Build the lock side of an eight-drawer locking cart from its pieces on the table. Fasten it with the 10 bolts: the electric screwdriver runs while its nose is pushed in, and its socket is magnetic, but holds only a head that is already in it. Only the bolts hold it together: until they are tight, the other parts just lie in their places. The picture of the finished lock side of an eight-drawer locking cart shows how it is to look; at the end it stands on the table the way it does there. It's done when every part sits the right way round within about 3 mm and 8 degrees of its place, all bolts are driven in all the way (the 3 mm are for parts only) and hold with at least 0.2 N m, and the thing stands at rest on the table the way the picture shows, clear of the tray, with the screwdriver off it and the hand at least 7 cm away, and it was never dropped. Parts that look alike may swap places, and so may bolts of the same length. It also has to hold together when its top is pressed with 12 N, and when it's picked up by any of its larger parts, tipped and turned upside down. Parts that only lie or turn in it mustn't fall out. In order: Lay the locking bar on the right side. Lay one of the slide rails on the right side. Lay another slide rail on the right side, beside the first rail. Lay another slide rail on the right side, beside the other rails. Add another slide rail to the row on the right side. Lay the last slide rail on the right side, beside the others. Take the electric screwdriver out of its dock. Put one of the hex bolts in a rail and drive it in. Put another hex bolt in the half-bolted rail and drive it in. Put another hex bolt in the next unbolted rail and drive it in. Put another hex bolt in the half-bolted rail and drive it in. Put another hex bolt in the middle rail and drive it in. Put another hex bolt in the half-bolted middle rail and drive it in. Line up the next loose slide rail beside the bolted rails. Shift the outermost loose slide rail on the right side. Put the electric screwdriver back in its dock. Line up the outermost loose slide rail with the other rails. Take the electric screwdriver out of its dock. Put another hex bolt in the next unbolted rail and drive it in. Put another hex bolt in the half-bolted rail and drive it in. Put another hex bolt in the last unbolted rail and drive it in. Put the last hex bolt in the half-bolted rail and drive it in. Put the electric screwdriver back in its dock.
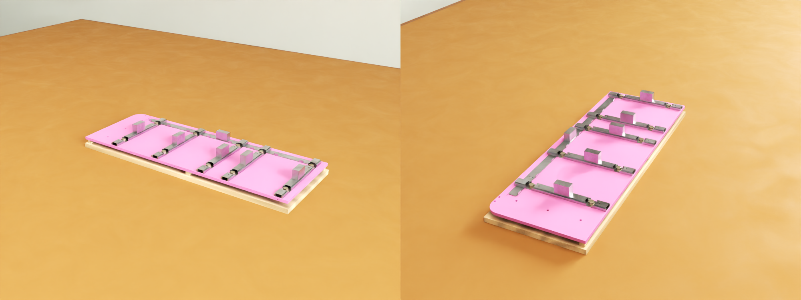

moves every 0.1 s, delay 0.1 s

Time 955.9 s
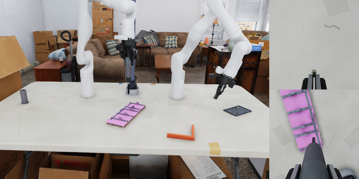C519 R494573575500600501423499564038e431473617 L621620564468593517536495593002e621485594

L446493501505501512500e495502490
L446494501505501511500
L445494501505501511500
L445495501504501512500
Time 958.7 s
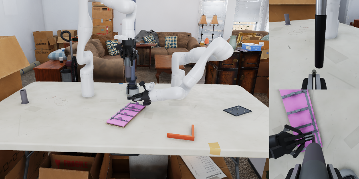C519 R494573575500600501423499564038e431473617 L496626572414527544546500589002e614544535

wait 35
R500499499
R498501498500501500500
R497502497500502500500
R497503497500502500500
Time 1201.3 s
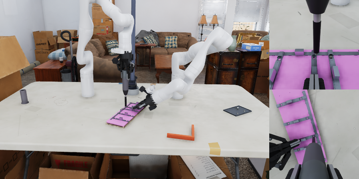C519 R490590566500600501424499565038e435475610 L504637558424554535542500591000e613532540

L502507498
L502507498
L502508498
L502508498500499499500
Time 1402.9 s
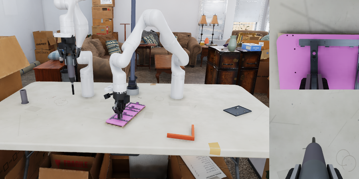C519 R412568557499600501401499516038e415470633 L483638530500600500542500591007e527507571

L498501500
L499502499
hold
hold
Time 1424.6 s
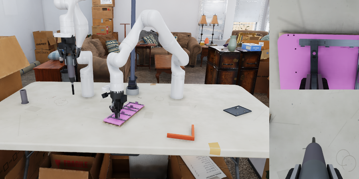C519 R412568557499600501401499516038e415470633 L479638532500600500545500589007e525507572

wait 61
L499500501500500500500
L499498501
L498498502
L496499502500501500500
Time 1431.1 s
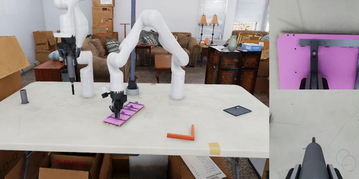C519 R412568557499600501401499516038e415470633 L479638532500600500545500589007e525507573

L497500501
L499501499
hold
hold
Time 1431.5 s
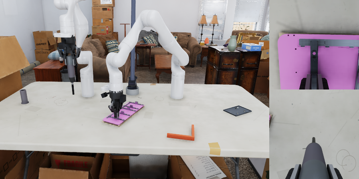C519 R412568557499600501401499516038e415470633 L478638533500600500546500589007e524508573

hold
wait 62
L499499501500500500500
L498498502500501500500
L497499503
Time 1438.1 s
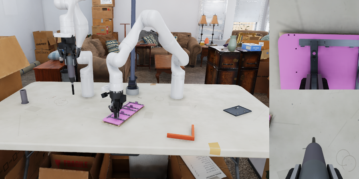C519 R412568557499600501401499516038e415470633 L478638533500600500547500588007e524507573

L496500502
L497501501
L498502500
hold
hold
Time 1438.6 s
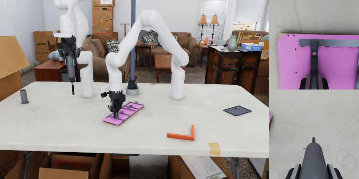C519 R412568557499600501401499516038e415470633 L478638533500600500548500588007e524508573

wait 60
L499502501500500500500
L499500501
L499499501
L498498502500501500500
L497499503
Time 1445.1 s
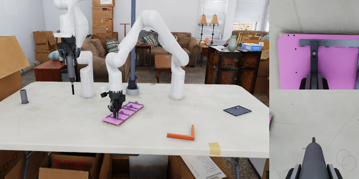C519 R412568557499600501401499516038e415470633 L477638534500600500548500588007e524508573

L498500502
L499501500
hold
L500501500
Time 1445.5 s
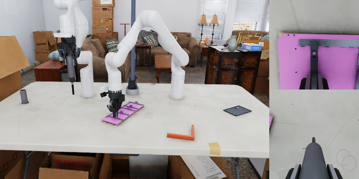C519 R412568557499600501401499516038e415470633 L476638534500600500549500587007e523508573

hold
hold
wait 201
R498502500
R494510502
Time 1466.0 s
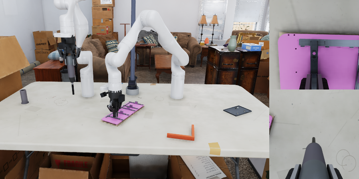C519 R412568557499600501401499516038e415470633 L477638534500600500549500587007e524508573

R485514506
R472510511
R461502516
R457496518
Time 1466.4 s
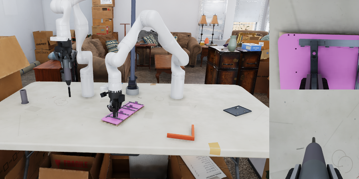C519 R402573561500600501401500516038e414470635 L477638534500600500549500587007e524508573

R457494518
R457495519
R458496519
R459497519
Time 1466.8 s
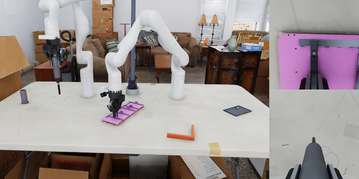C519 R384571569500600501401500516038e414470638 L477638534500600500549500587007e524508573

R459496518
R459496519
R458495519
R457496519500500500500
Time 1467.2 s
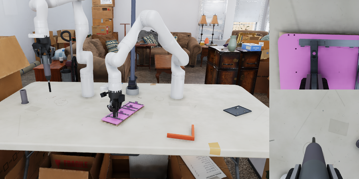C519 R369570576500600501401500515038e414470637 L477638534500600500549500587007e524508573

R456496518
R457496518
R457495519
R458496519
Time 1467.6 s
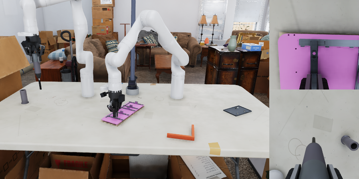C519 R348569585501600501401500515038e410471628 L477638534500600500549500587007e524508573

R458497518
R458498518
R457500519
R458502519
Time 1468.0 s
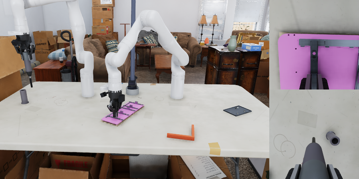C519 R330568592501600501401501515038e402473618 L477638534500600500549500587007e524508573

R460503518
R467502515
R477501510
R489500505
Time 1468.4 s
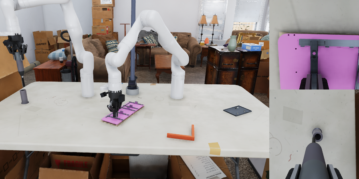C519 R317570598501600501401501516038e393475612 L477638534500600500549500587007e524508573

hold
hold
hold
hold
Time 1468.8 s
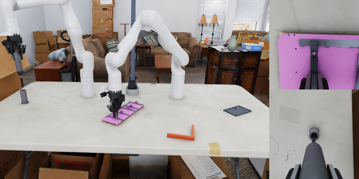C519 R316570599500600501401500516038e391476612 L477638534500600500549500587007e524508573

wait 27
R499500500
R498503499
R498509499
R499515499
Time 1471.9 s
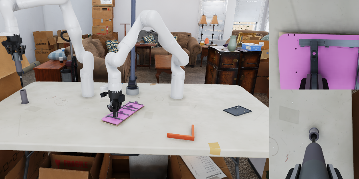C519 R315572598500600501401500516038e391476611 L477638534500600500549500587007e524508573

R500520499
R500523500
R500523500
R500523500e495504491
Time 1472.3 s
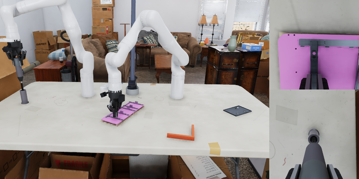C519 R315582598500600501401500516038e388478609 L477638534500600500549500587007e524508573

R501523499
R501523500
R500521500
R500517500
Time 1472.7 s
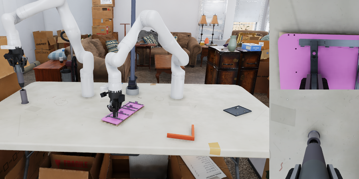C519 R315592598500600501401500516038e386480605 L477638534500600500549500587007e524508573

R500513500
R500510500
R500507500
R500503500
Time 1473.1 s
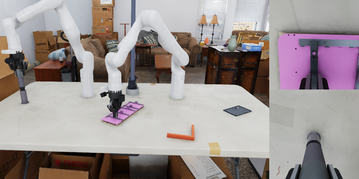C519 R315597598500600501401500516038e384480604 L477638534500600500549500587007e524508573

hold
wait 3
R499500500500499501520
hold
hold
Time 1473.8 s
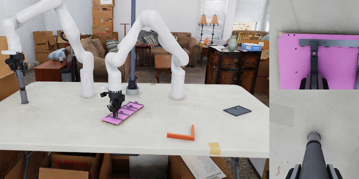C519 R315598598500600501401500515038e384481604 L476638534500600500549500587007e524508573

hold
hold
hold
hold
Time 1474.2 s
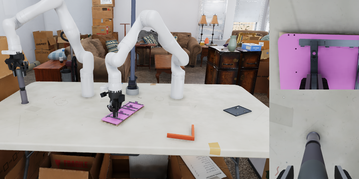C519 R315598598500600501401500515058e384481604 L476638534500600500549500587007e524508573

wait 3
R500498500
R500489500
R499479500
R499472499
R501470499500500499500
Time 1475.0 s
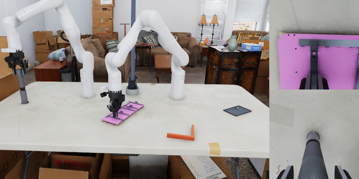C519 R315593598499600501401499515058e386479605 L476638534500600500549500587007e523508573

R504468500
R510472503
R519480507
R525487510
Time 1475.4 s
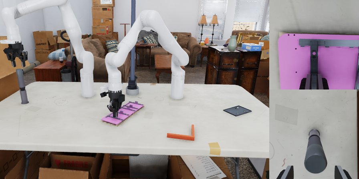C519 R317579598500600500401500515058e393476612 L476638534500600500549500587007e523508573

R524493511
R518496507
R510499504
hold
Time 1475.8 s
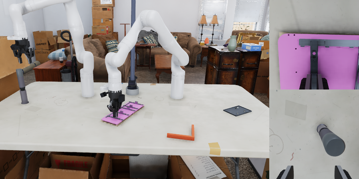C519 R326577602500600500401500515058e399473618 L476638534500600500549500587007e523508573

hold
hold
hold
hold
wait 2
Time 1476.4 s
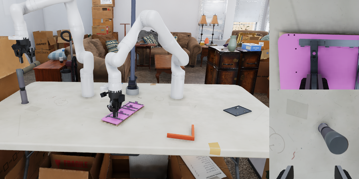C519 R327576602500600501401500515058e400473618 L476638534500600500549500587007e523508573

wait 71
R500500500500500500460 L500501500500500500514
R508502497500500500460 L500501500500500500512
R519505493500500500460
R531507487500496499500
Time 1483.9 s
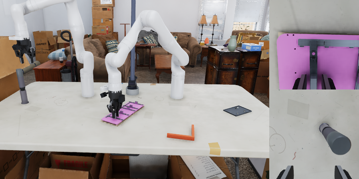C519 R330577601500600501401500515042e402472620 L477638534500600500549500587019e523508573

R540508483499491496460
R546509480498487495480
R548509481498485495500
R549510480498485494500 L500499500503500505500
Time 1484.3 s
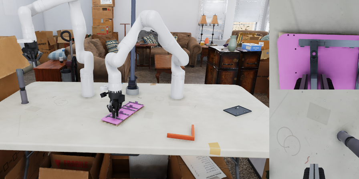C519 R346581595505600499400505501000e407471625 L476638534500600500549500587019e523508573

R550511479498485494500 L500499500506500511500
R550510479497485494500 L502498498508500514500
R549508480497485494500 L500498501509500516500
R547508480497485494500 L500497500510500516500
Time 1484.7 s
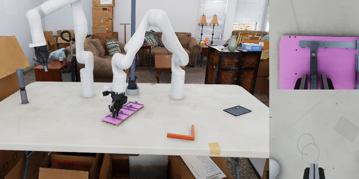C519 R367585586514599498403513479000e411470630 L476638534485599508549500587019e532507567

R547509479496485494500 L501498499510500516500
R548510480495486495500 L500499499510500517500
R551510480495486495500 L501499499509500517500
R551509480495486494500 L501500500509500517500e544522469
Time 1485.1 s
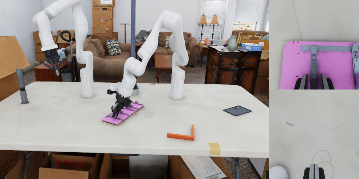C519 R390590577522597497413519455000e413470632 L477637534461589522549500587019e555512550

R549508480495485494500 L500500500509500517500
R548509480494486495500 L501501500510500516500
R548510480494486495500 L500501500510500516500
R548510479494486495500 L500500499507500512500
